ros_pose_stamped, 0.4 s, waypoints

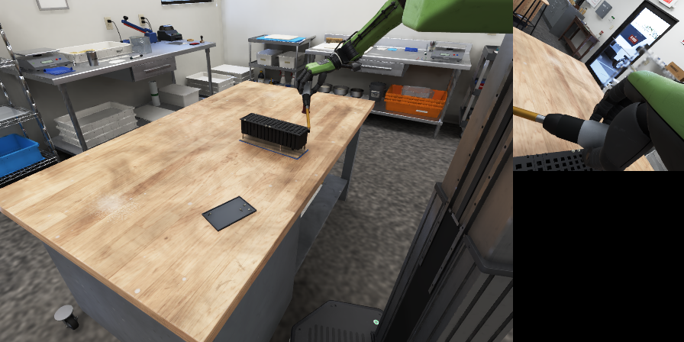R 293 -590 268, 39 4 -92, 82 44 36, 27, tips 16 25 124, 24 69 125, 6 67 125, -10 43 56. Base. Camera 260 526 606, 17 -82 -54, -98 -20 0
pose: {position: {x: 0.2933, y: -0.5905, z: 0.2685}, orientation: {x: 0.516, y: 0.833, z: 0.120, w: 0.159}}
gripper: {position: 0.0273}
thumb: {thumb_x: 0.0159, thumb_y: 0.0253, thumb_z: 0.1241}
index: {index_x: 0.0239, index_y: 0.0686, index_z: 0.1252}
middle: {middle_x: 0.0062, middle_y: 0.0666, middle_z: 0.1253}
ring: {ring_x: -0.0099, ring_y: 0.0428, ring_z: 0.0562}
base: {forward: 0.0000, left: 0.0000, turn_left: 0.000}

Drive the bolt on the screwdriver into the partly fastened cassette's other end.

pose: {position: {x: 0.3190, y: -0.5784, z: 0.2802}, orientation: {x: 0.350, y: 0.885, z: 0.060, w: 0.302}}
gripper: {position: 0.0124}
thumb: {thumb_x: 0.0177, thumb_y: 0.0449, thumb_z: 0.1187}
index: {index_x: 0.0227, index_y: 0.0585, index_z: 0.1228}
middle: {middle_x: 0.0062, middle_y: 0.0578, middle_z: 0.1219}
